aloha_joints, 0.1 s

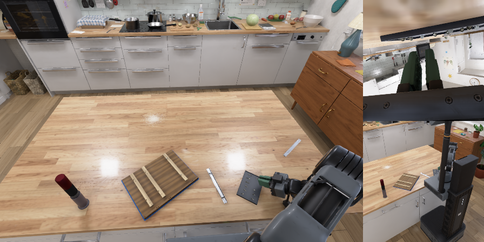R joints 56 68 92 65 67 21, 420 -252 47, 56 66 -49, -77 64 0, 10. Torso joints 555. Base. Camera 23 161 829, 73 -5 -68, -7 -100 0
[0.977, 1.188, 1.599, 1.128, 1.178, 0.363, 0.11, 0.555, 0.000, 0.000, 0.000]

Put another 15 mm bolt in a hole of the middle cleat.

[0.948, 1.187, 1.616, 1.167, 1.160, 0.353, 0.11, 0.555, 0.000, 0.000, 0.000]
